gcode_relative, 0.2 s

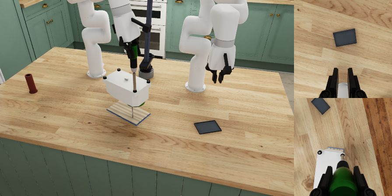R 483 77 399, 8 28 -96, 97 -25 1, 36. L 400 430 280, 0 1 -100, 27 -96 -1, 16. Camera 1362 370 815, -79 -21 -58, -26 97 0

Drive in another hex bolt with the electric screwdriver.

T1 G91 G1 X0.2 Y0.0 Z-1.2 A0.0 B0.0 C0.0 S0.3
